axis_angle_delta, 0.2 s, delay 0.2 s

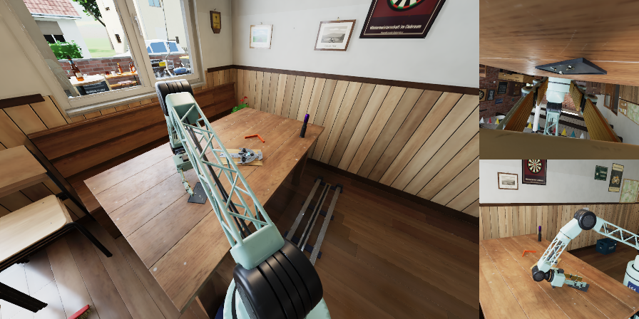R 553 -235 807, -87 40 -30, -42 -91 0, 60. Base. Head -56 37. Camera 28 138 1456, 45 -67 -60, -83 -56 0

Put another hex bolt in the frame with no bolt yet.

position: 0.0 0.1 -0.2; rotation: 0.59 0.55 -0.59 0.6
base: 0.0 0.0 0.0
